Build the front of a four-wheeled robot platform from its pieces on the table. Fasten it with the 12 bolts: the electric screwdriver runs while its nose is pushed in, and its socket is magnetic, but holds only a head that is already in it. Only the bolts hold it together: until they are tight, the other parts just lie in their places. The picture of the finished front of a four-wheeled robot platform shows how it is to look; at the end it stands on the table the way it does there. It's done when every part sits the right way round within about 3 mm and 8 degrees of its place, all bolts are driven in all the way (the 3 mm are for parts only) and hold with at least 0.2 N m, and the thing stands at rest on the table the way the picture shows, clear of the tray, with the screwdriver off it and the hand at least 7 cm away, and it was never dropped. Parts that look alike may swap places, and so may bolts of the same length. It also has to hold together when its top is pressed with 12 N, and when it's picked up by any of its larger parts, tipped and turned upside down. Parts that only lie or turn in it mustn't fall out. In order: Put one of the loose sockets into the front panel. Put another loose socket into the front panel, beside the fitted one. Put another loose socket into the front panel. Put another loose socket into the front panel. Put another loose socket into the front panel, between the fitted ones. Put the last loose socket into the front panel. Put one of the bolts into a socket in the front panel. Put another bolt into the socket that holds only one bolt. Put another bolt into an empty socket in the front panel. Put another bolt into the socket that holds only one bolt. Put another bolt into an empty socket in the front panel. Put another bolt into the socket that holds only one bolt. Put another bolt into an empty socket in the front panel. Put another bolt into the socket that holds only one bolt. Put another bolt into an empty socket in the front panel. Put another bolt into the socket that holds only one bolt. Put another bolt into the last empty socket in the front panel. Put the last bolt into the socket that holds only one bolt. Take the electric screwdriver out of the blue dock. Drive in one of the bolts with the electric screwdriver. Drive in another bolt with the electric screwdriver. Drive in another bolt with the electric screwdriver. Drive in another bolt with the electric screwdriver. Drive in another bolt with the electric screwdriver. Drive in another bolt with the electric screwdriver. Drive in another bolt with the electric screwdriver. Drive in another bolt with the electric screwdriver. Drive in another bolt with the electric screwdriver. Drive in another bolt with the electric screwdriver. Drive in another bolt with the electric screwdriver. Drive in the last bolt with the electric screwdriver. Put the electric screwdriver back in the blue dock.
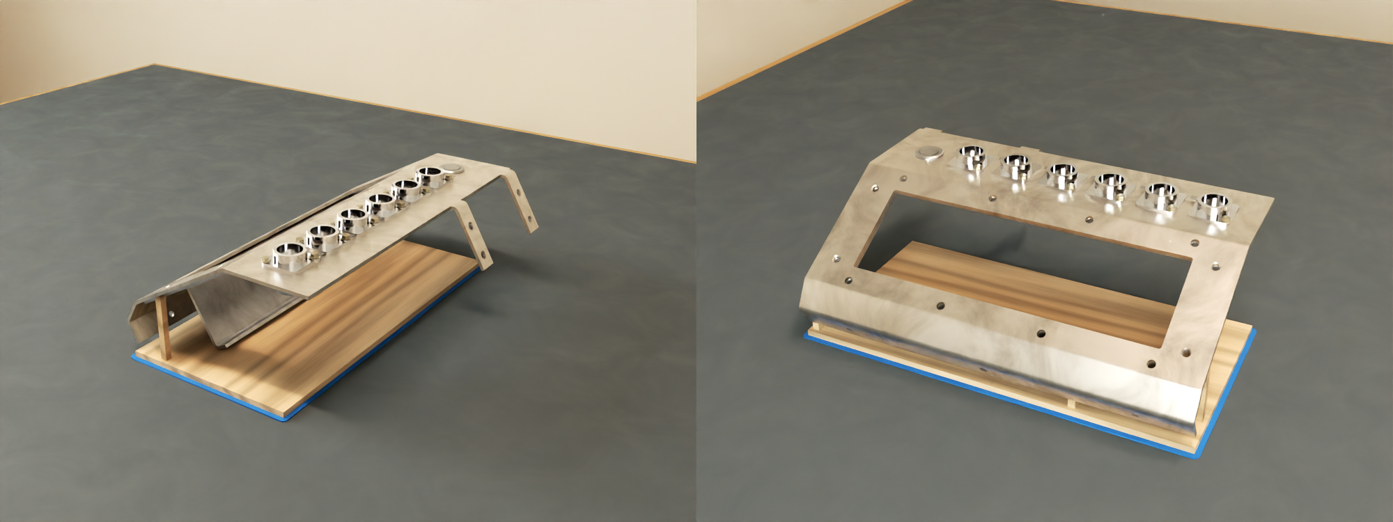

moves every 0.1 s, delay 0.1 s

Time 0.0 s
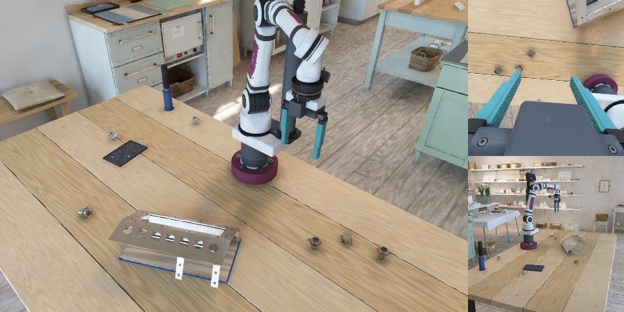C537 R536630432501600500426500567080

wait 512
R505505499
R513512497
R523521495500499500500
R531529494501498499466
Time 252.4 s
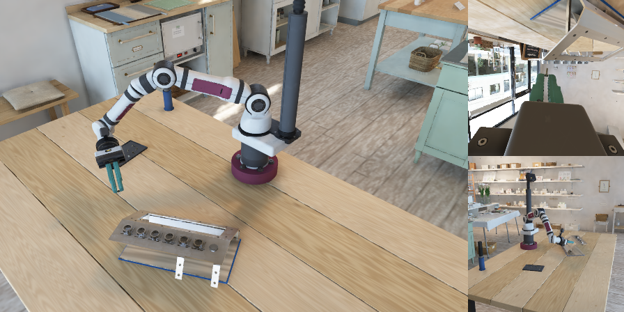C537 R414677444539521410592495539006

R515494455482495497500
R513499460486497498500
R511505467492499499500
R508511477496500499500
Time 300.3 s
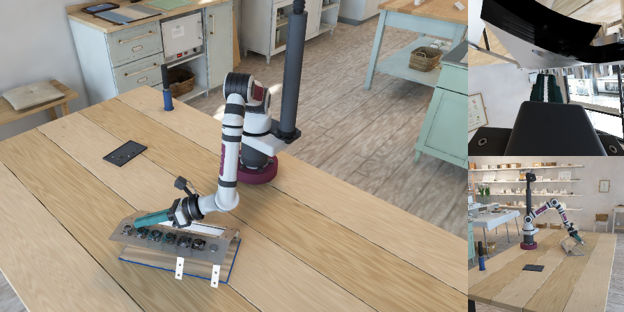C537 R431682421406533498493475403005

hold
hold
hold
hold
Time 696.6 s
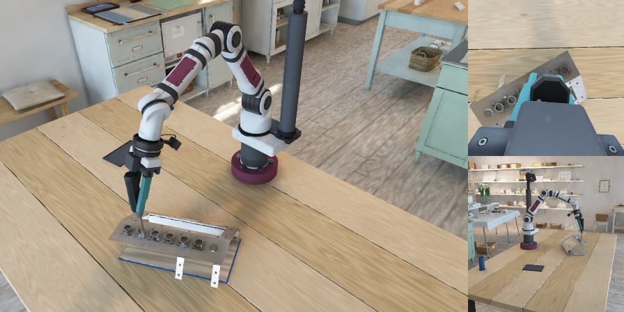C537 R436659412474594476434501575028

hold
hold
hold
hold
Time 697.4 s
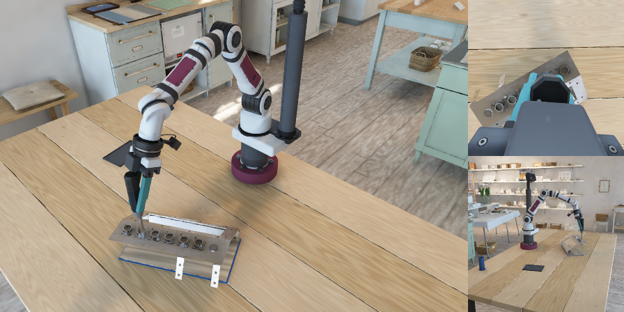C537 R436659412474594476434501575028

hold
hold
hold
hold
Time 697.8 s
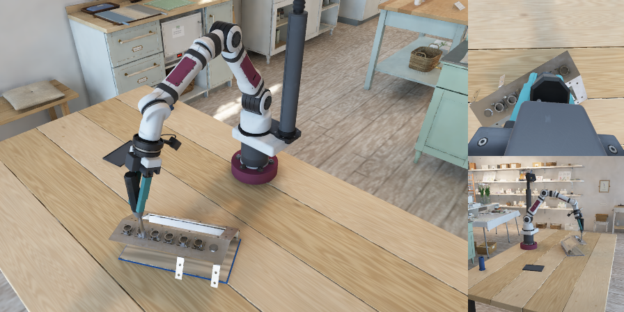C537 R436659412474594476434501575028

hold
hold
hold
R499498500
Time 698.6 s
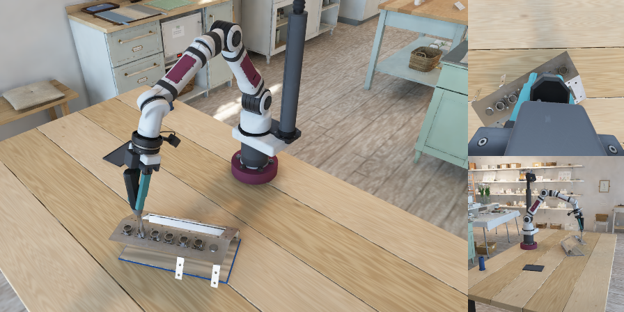C537 R436655414475593474434503575028

R500495518491500494500
R500498518491500493500
R500500517492500494500
R501500515493500495500
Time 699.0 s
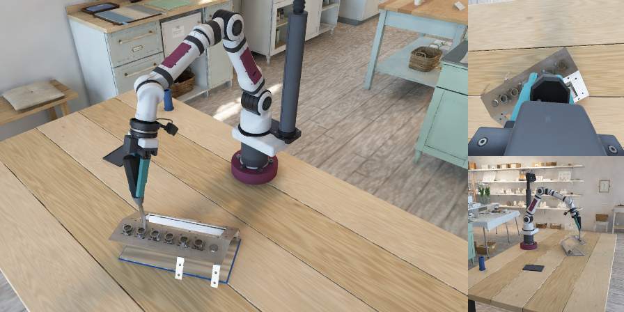C537 R436653421483591462435519574028

R501500513494500496500
R502500509496500497500
R501500504
hold
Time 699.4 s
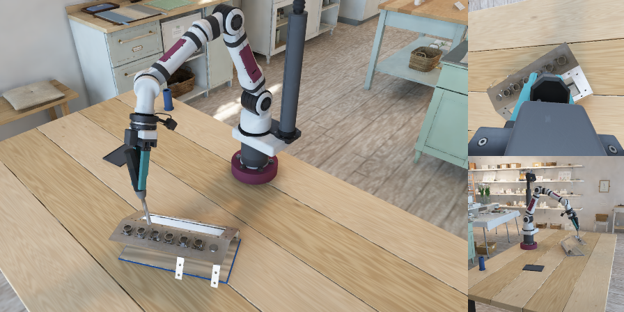C537 R436653425488588455436528572028

hold
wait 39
R500500500
R501502499
R502505498
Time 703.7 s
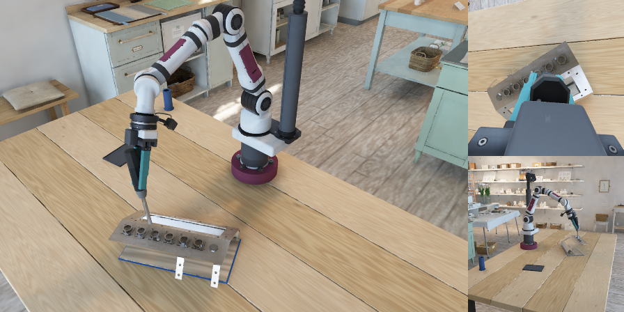C537 R436654425488588455436528572028

R502505498
R502505499
R501504499
R501504500
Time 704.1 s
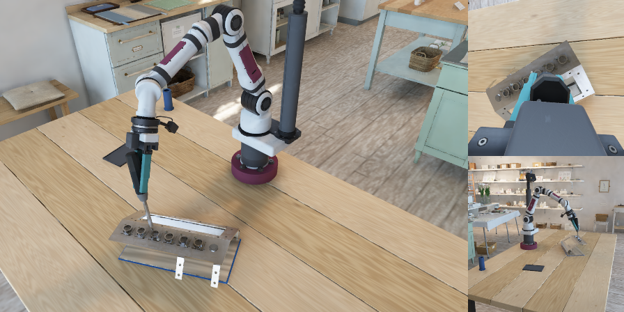C537 R437656424488588455436528572028

R501503500
R501502499
R500501499
R499500501
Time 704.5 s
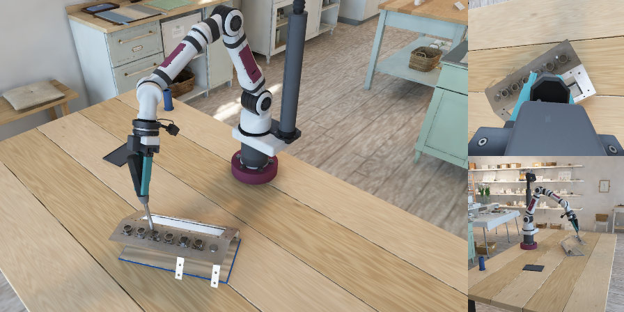C537 R437658424488589455436528572028

hold
R499500502
hold
hold
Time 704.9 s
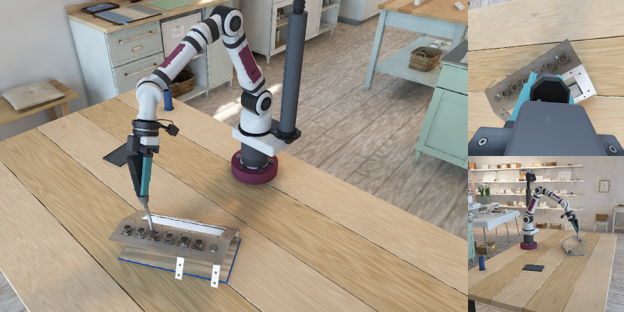C537 R437658424488588454436529572028

R501500500502500501500
R502500498503500502500
R503500497504500502500
R503500497504500502500
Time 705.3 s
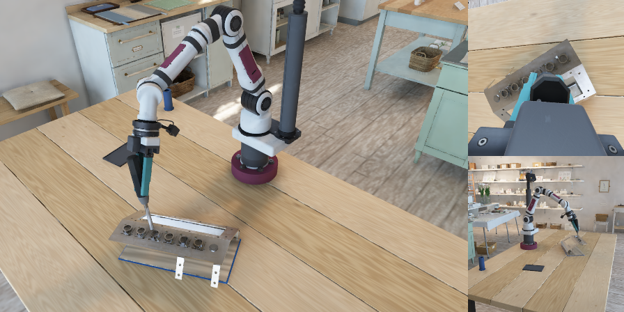C537 R437658424487589456436526572028

R503500497504500502500
R503500497504499502500
R503500497504499502500
R504500497504500502500
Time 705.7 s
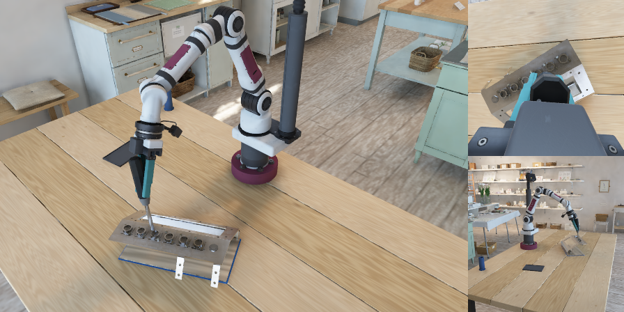C537 R438658422484591461435520573028

R504500496504500502500
R503500496504500501500
R503500495504500501500
R504500495504500502500
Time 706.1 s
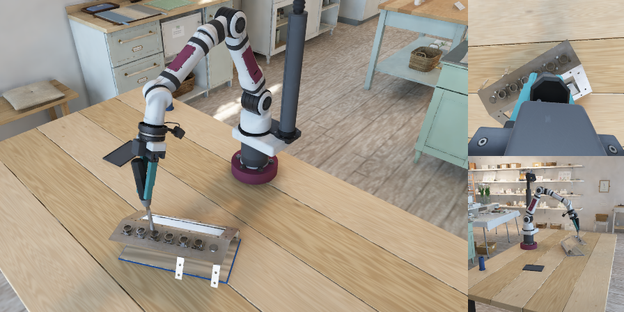C537 R439657421480592466435514575028

R504500495504499502500
R504501496503499501500
R503501496503500501500
R503501496504500501500
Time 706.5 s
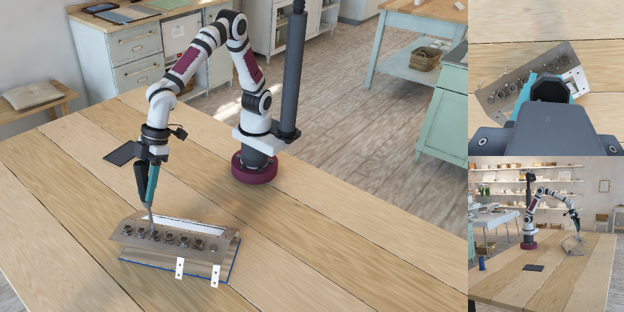C537 R441657419477593471434507575028

R504500496504500501500
R504500497503500501500
R502501499502500500500
hold
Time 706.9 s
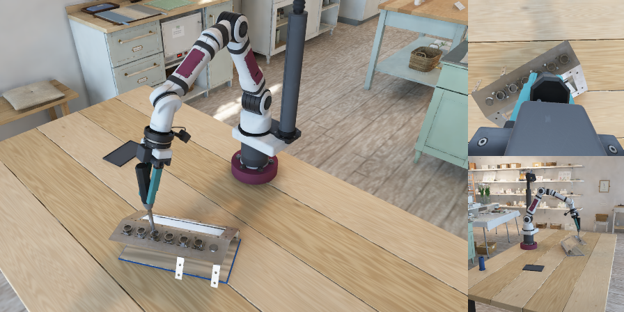C537 R442657418473593476434501575028

R500503500
R501504500
R501504500
R501504500
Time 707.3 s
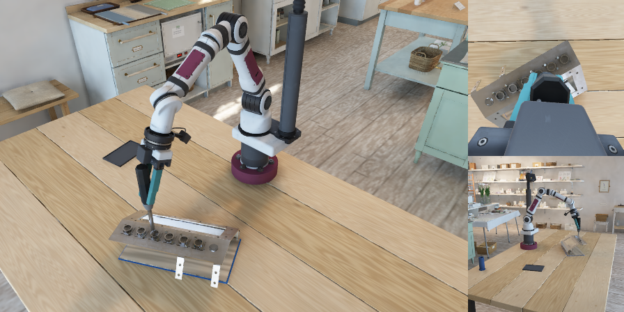C537 R442657418474593476434501575028

R501504500
R501505500
R500505500
hold
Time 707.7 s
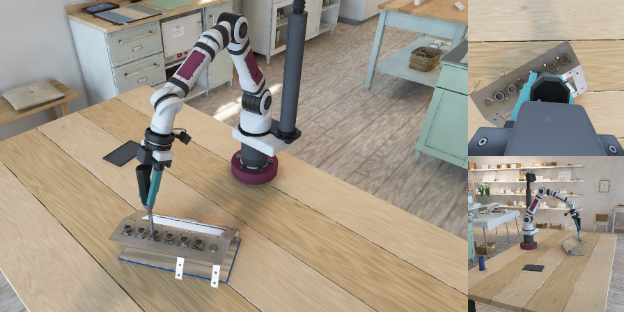C537 R442658417473593476434500575028

R501504500500500499500
hold
R501504500
hold
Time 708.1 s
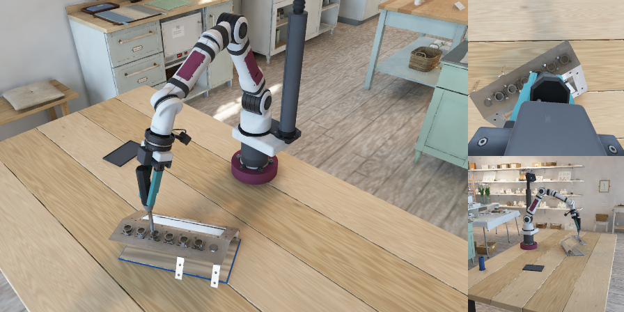C537 R442658417473593476434500575028

hold
R500504500
hold
R500504500
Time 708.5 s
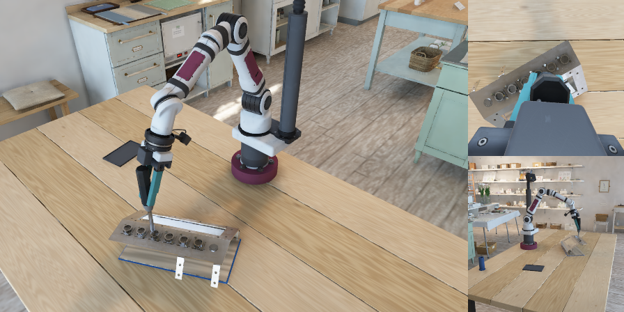C537 R442658417474593476434501575028

hold
R500504501
hold
hold
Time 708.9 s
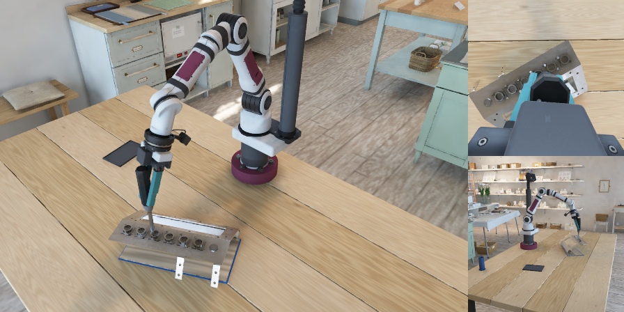C537 R442658418474593476434501575028

R501504500
hold
hold
hold
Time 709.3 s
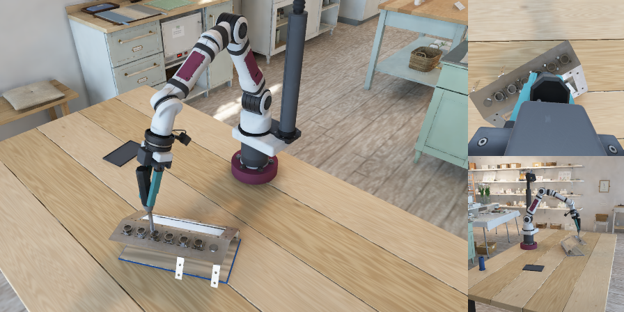C537 R442659417473593476434501575028

hold
R501504501
hold
hold
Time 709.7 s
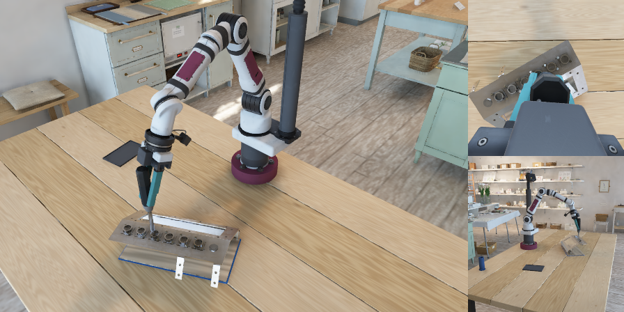C537 R442659418473593475434501575028

R500504500
hold
hold
R501504501
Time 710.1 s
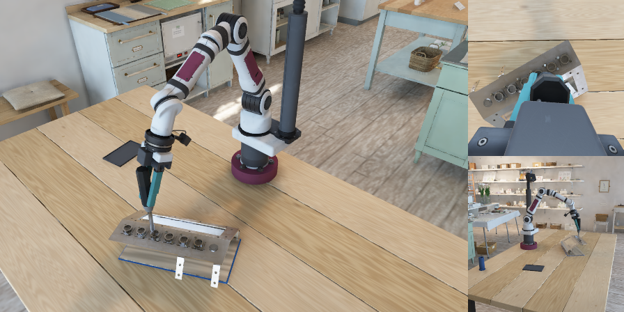C537 R442659417474593476434501575028

hold
hold
hold
hold
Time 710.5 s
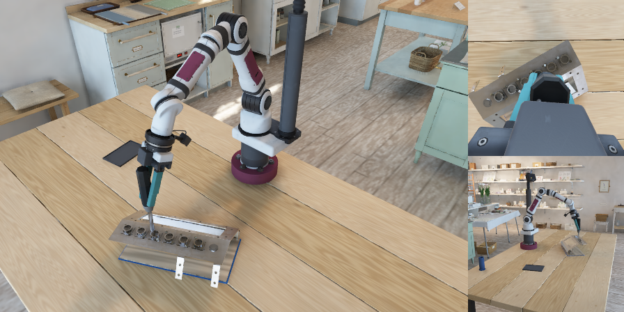C537 R442659418473593475434501575028

hold
hold
hold
hold
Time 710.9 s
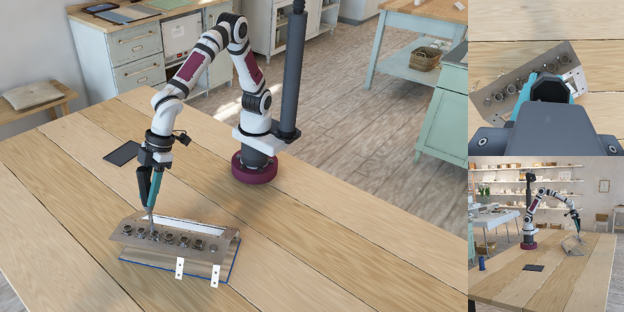C537 R442659418473593475434501575028

hold
hold
hold
hold
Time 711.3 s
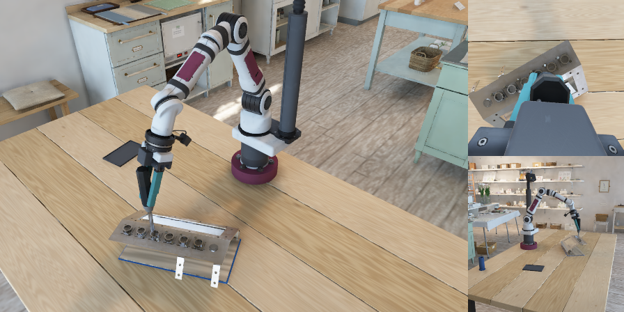C537 R442659418473593475434501575028

hold
hold
hold
hold
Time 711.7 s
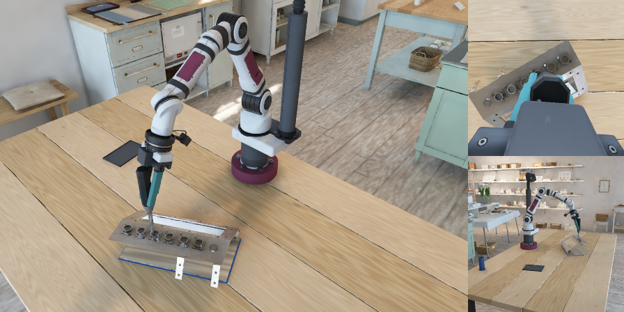C537 R442659418473593475434501575028

hold
hold
hold
hold
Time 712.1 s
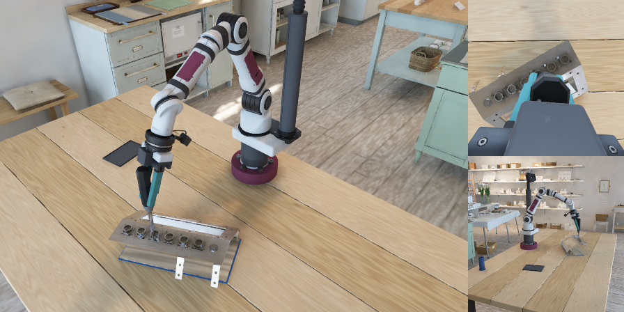C537 R442659418473593475434501575028

hold
hold
hold
hold
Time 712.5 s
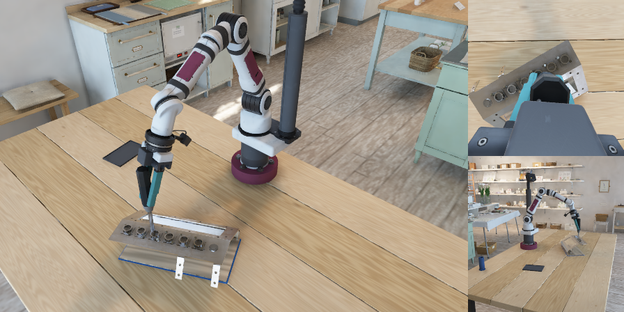C537 R442659418473593475434501575028

hold
hold
hold
hold
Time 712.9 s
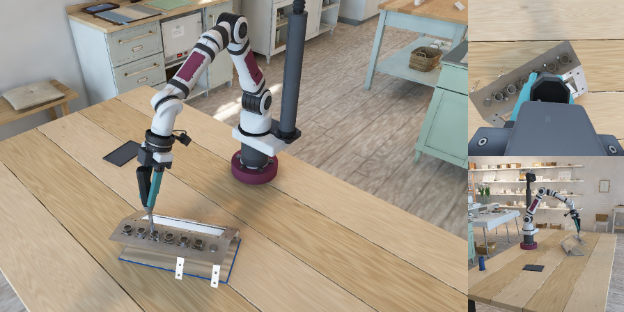C537 R442659418473593475434501575028

hold
hold
hold
hold
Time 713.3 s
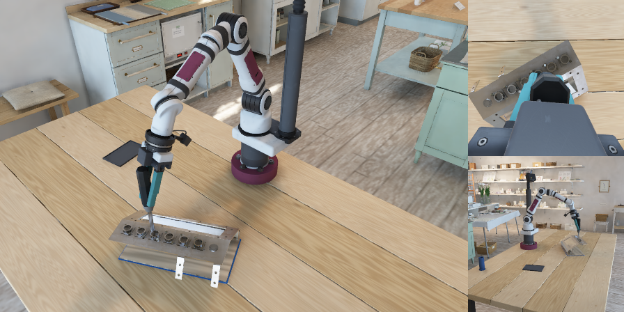C537 R442659418473593475434501575028

hold
hold
hold
hold
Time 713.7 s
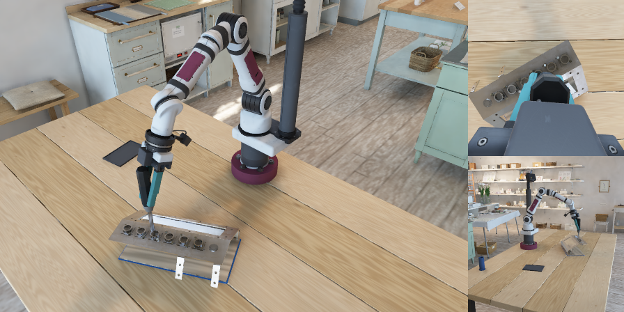C537 R442659418473593475434501575028

hold
hold
hold
hold
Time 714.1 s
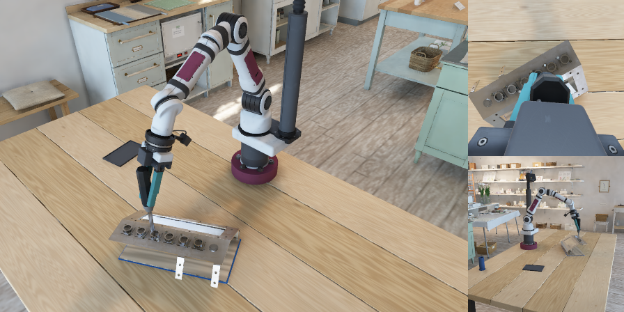C537 R442659418473593475434501575028

hold
R501496501
R502488500
R505486492504500500500
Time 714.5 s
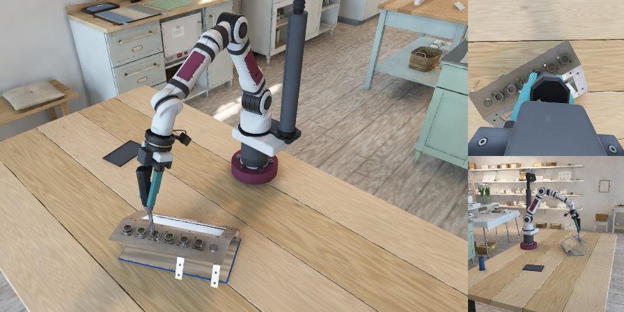C537 R442658418473593475434501575028

R508485482508500501500
R509490473510499502500
R509495469512499503500
R508499472510499503500
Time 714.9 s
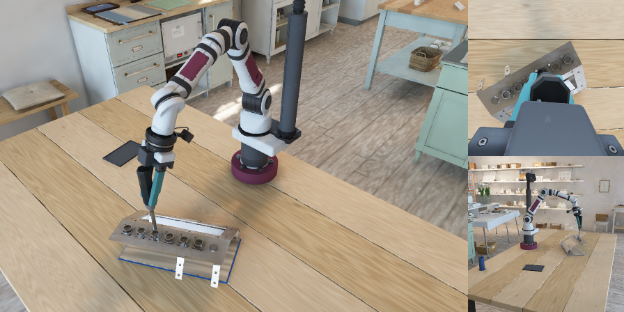C537 R445653410472595488434490574028

R507501479506499502500
R504500488502500501500
hold
hold
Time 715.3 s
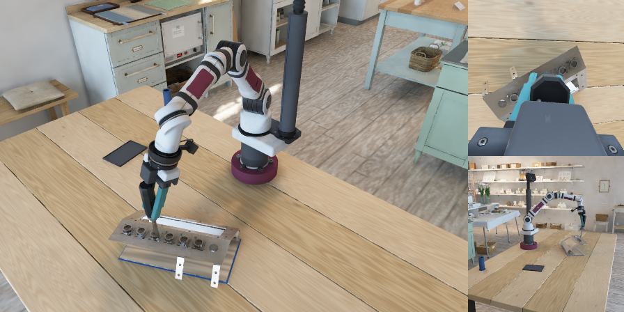C537 R448653403470595496434482573028

hold
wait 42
R500500500
R499502501
R499504501
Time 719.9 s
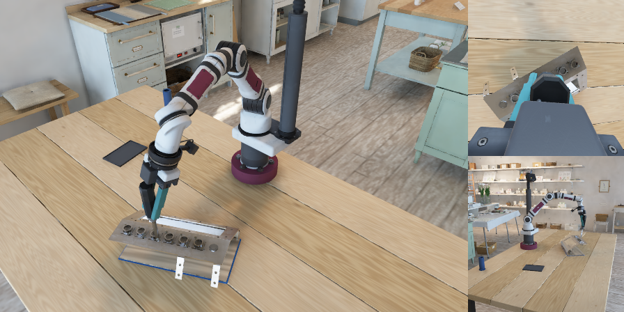C537 R448654403470595495433483573028

R499505501
R499505501
R500504502
R500503501
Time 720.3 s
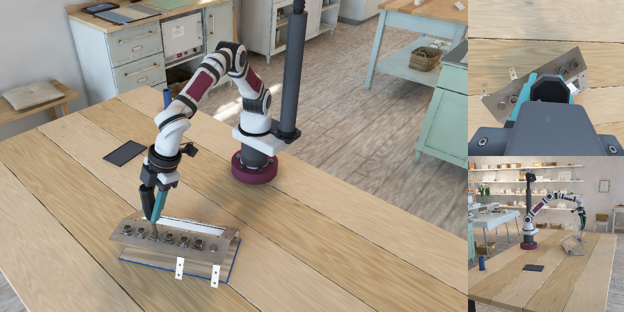C537 R447656403470595495434483573028

R500502500
hold
R501500500
R501500500
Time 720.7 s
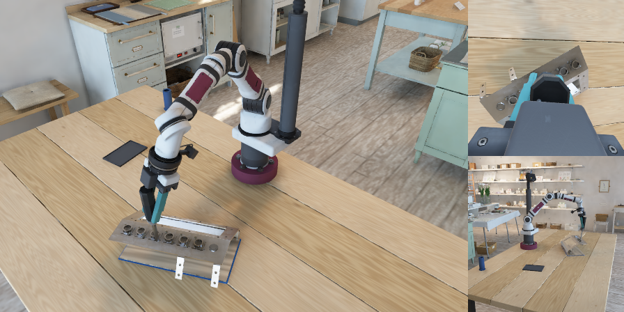C537 R447657403470595495434483573028

R500501499
hold
R500501499
hold
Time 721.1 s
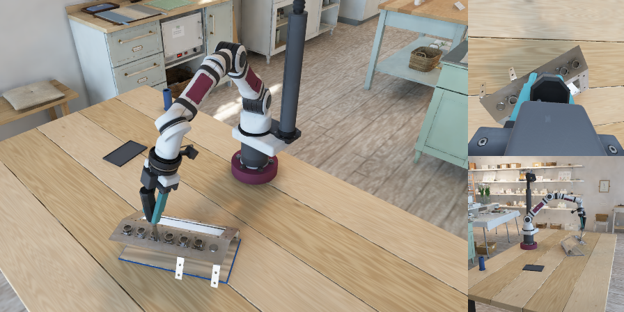C537 R447657403470595496434482573028

R500501502498500499500
R500500504496500499500
R499500505495500499500
R499500504496500499500
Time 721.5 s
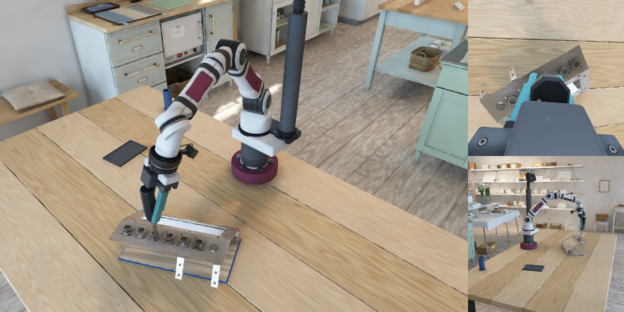C537 R447657404470595493433485573027

R499500504496500499500
R499500504496500499500
R499499505496500499500
R499499505496500499500
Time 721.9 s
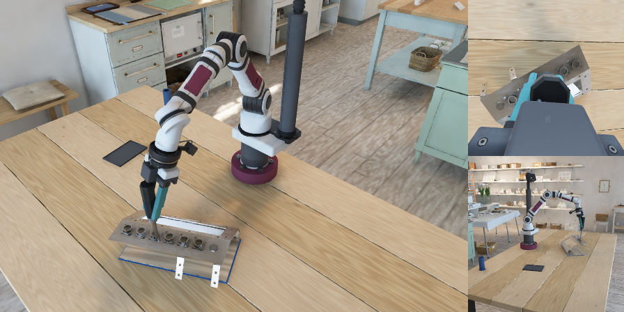C537 R447657406472595487433490574028

R499499505496500499500
R499499505496500499500
R499499505497500499500
R499499505497500499500
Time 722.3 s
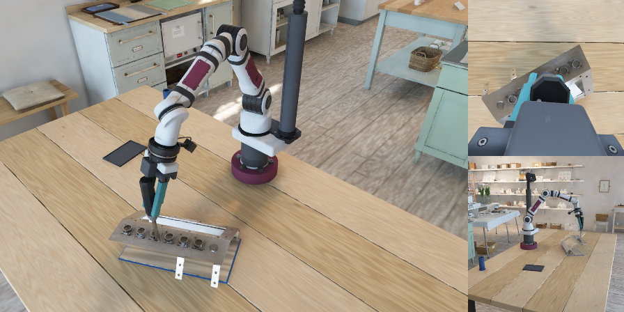C537 R446657408473594481433496574028

R499499505497500499500
R500499504497500500500
R500500502
R499501500
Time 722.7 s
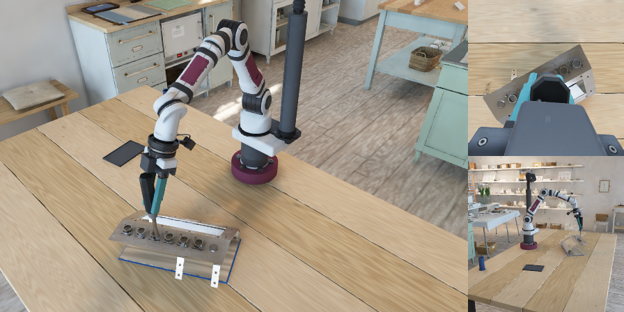C537 R446657410474594476433500574028

hold
R499502500
R499503500
hold
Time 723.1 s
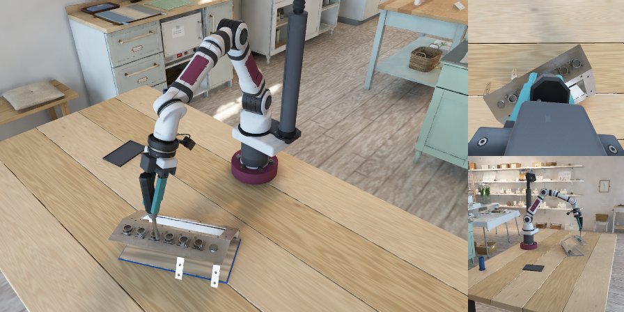C537 R446657410475594477433500574028

R499503500
R500504501
hold
R500504500
